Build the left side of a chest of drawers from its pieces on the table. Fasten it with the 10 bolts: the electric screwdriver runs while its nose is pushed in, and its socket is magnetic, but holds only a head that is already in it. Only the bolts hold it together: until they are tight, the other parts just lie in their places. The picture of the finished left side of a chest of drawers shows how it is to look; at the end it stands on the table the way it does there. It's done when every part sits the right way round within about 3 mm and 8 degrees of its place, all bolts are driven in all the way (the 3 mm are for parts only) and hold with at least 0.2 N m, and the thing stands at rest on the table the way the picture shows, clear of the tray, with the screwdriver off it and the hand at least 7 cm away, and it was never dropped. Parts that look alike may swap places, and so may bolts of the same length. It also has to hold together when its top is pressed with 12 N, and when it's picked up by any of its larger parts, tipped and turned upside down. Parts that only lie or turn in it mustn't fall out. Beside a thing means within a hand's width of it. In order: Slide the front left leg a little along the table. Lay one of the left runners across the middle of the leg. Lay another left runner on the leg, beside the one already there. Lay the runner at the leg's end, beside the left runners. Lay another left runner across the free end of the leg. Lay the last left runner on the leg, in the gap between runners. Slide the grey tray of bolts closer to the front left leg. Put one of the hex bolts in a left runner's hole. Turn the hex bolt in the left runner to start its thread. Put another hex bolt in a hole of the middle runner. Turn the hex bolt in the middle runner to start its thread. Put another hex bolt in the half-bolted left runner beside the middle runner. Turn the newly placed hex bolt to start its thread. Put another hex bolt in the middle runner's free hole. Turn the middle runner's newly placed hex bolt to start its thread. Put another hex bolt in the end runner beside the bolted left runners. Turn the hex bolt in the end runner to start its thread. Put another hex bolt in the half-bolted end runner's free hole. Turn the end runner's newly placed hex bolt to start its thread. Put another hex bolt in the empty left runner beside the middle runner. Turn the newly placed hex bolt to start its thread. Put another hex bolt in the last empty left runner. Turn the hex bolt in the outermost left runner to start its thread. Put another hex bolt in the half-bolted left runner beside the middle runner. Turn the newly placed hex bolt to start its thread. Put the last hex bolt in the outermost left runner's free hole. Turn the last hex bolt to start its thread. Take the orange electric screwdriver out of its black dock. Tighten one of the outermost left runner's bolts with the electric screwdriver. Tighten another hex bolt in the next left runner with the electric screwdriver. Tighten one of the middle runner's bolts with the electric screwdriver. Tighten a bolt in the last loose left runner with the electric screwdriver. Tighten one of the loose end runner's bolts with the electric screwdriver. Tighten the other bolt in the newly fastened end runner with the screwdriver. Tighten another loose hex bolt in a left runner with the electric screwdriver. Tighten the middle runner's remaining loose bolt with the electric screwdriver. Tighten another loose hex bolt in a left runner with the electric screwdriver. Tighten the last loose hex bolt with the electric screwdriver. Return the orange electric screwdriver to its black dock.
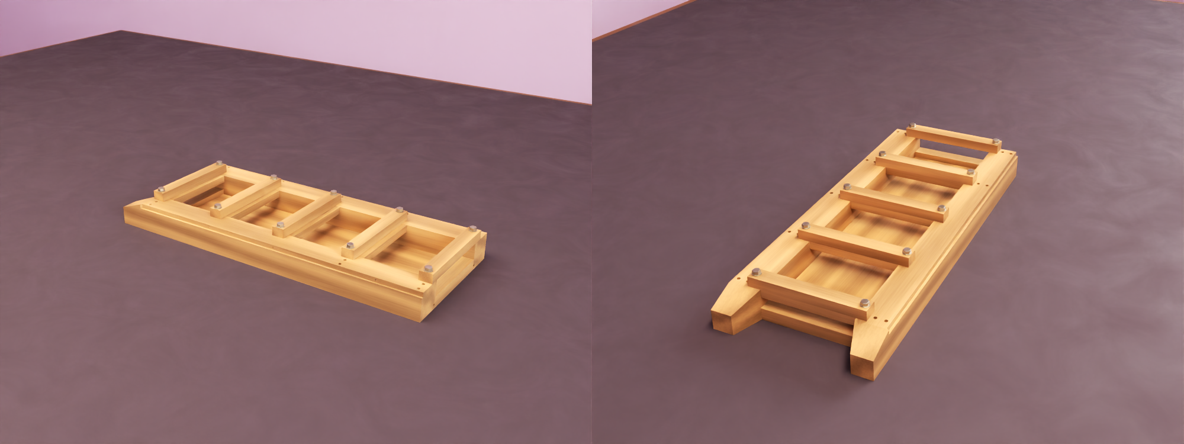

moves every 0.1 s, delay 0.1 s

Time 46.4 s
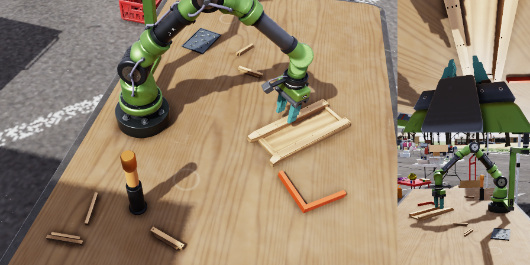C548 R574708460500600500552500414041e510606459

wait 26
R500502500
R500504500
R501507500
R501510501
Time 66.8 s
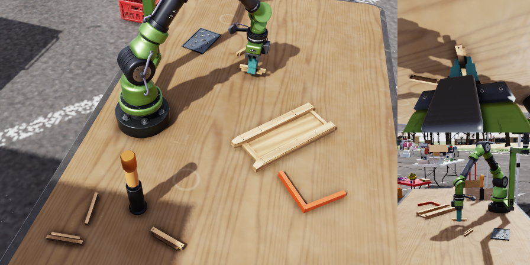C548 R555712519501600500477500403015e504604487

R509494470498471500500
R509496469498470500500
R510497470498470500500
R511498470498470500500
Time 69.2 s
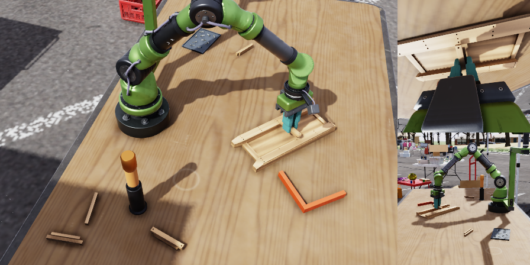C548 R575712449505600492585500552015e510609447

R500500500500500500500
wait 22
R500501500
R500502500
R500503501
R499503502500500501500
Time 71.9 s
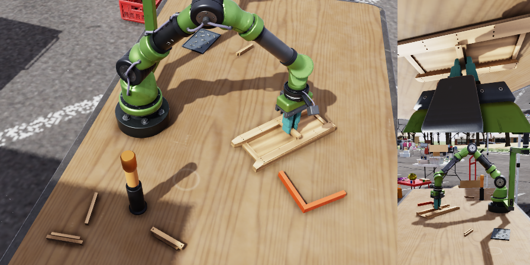C548 R575712449505600492585500552015e510609447

R499503502501499501500
R499503502503499502500
R499503502504500503500
R499503501505500503500
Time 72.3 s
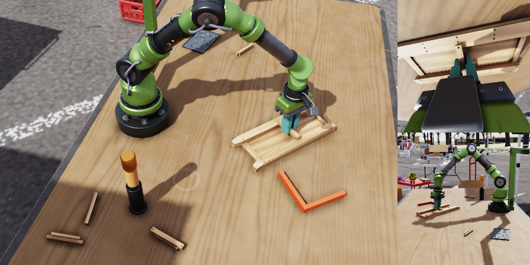C548 R575714450503600495585500553015e511610445

R499504500505500502500
R500504500
hold
hold
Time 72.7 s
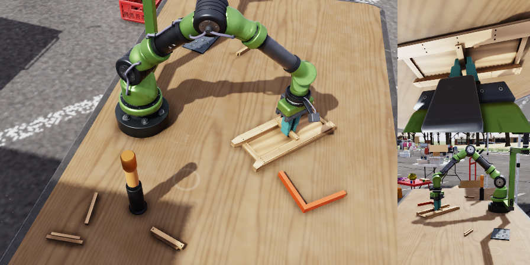C548 R575715450500600500585499553015e512612443

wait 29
R500500499500500501515
R500500499500500501511
hold
hold
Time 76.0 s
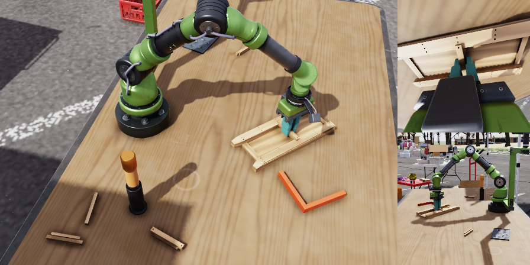C548 R575715450500600500585500553022e512612443

hold
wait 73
R500499501
R500496501
R500491501500501500500
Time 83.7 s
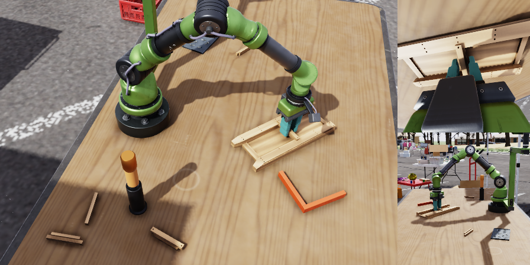C548 R575714450500600500585500553026e512612443

R500485502500502500516
R498479507500504500500
R497474513500507500500
R495475523500510500500
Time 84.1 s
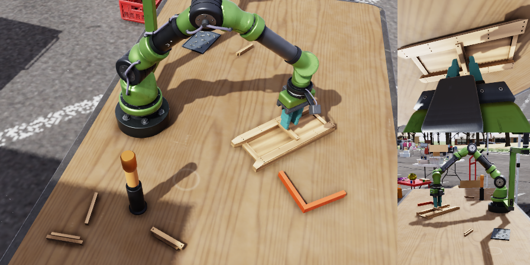C548 R574706453500600500588500547034e508608446

R492479533500513500500
R490485540500515500500
R489490546500516500500
R488494550500517501500
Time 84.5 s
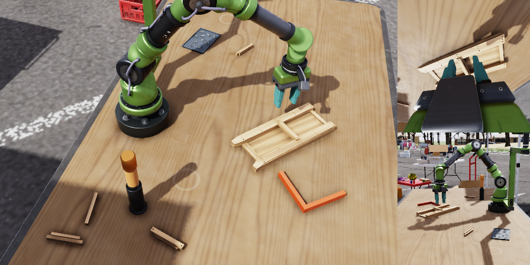C548 R571698470500600500596500527042e504602455

R488497551500517501500
R488499550501516500500
R488499549501516500500
R488499549500517500500
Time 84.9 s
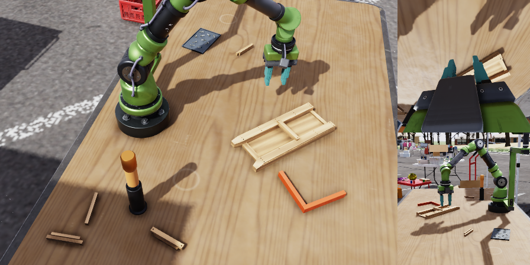C548 R566698493500600500600500502042e504601465

R489499550500517500500
R490499551500516500500
R489500551501516500500
R488502550501516500500
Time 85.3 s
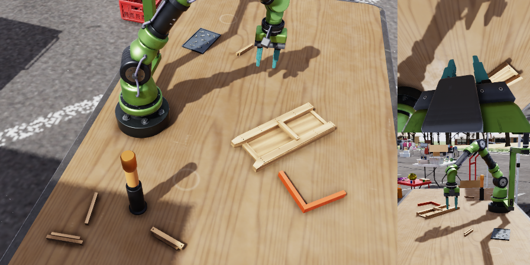C548 R561697515500600500597500477042e505602475

R488503550500517500500
R489503551500517500500
R490504550501516500500
R489506549501516500500
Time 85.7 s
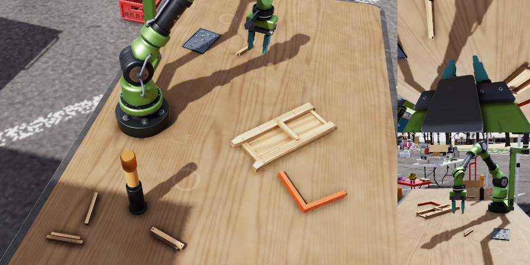C548 R557699537500600500589500454042e508607487

R488510548501517500500
R489516542500516500500
R492523535500515500500
R495526525501512500500
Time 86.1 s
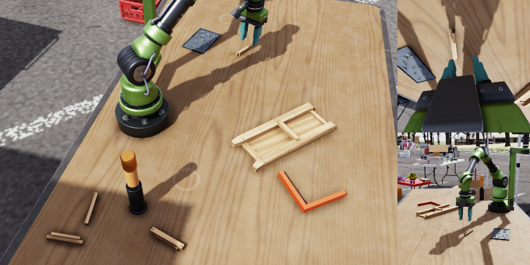C548 R552706555500600500575500434042e510614500

R496525516501509500500
R498519508500506500500
R499511503
R500504501
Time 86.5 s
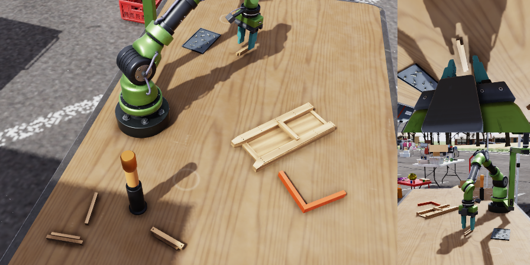C548 R551714560500600500568500427042e512619505

R500501500501500500500
hold
hold
R500500500
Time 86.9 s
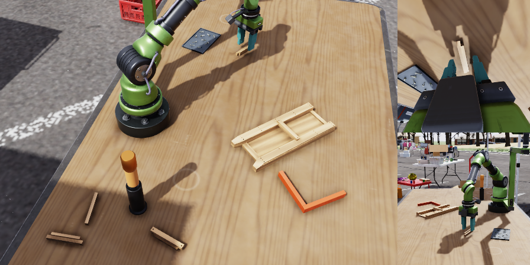C548 R551714560500600501568501427042e512619504

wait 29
R501501499
R503503497
R505507496500499500500
R504510497
R503509498
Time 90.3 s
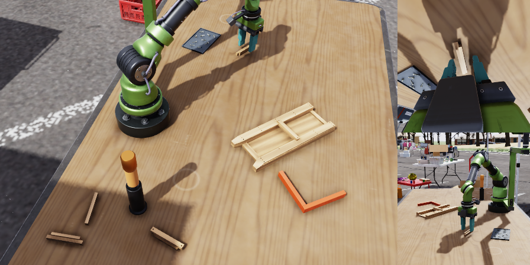C548 R553716559500600501569501427042e513620504

R502506498
R503502498
R503499497
R503498496
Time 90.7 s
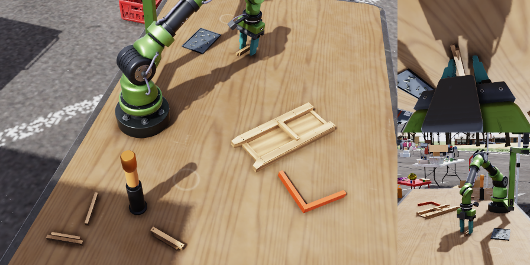C548 R554718558500600501569501427042e514621504

R503498496
R504497496
R504497496
R504497496
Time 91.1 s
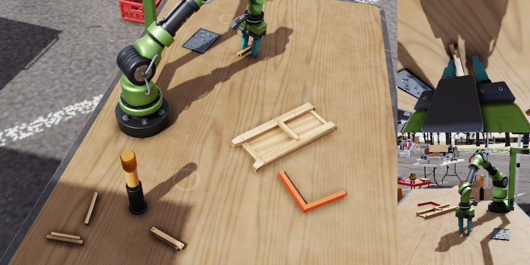C548 R555717556500600501569501427042e514620503

R504498496
R505498496
R505498495
R504497495
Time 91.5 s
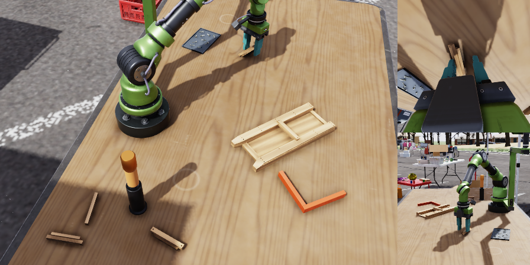C548 R557716554500600501569501427042e515620501

R503497496
R502497498
R499496501
R496496504
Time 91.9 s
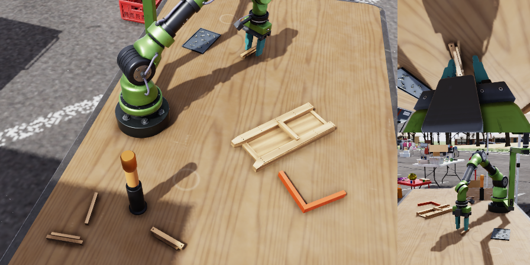C548 R558715553500600501569501427042e514619501

R494497506
R495499505
R498500503
hold
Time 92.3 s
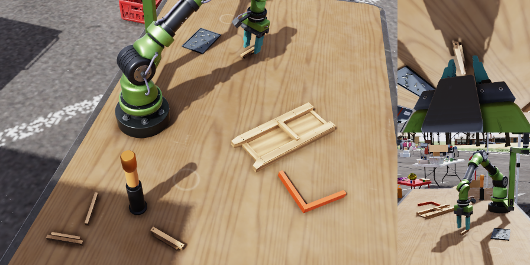C548 R556714555500600501569501427042e513619502

R500500500
hold
Re494498506
hold
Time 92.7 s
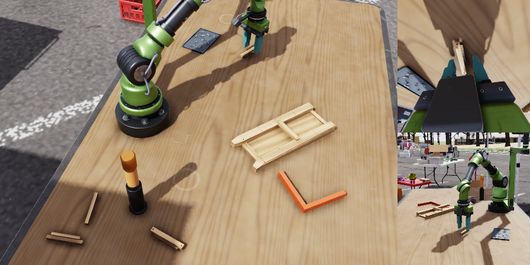C548 R556714555500600501569501427042e513619503

hold
hold
R500500500
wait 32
R499502501
R498506502
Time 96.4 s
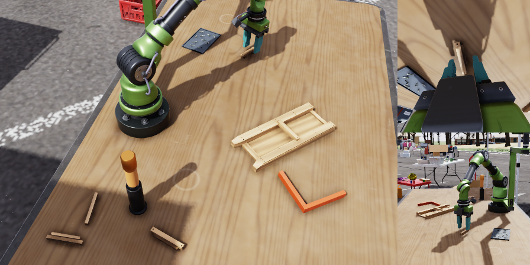C548 R556714555500600501569501427042e512619503

R498510502
R498512501
R499510501
R500507501500500499465
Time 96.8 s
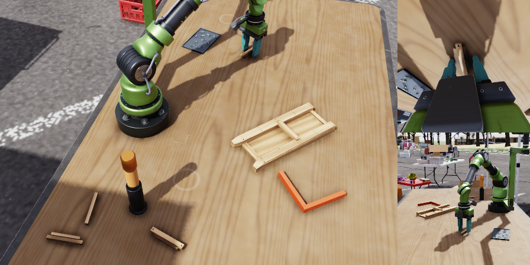C548 R556719556500600501569501427042e513621505

R500504500
hold
hold
hold
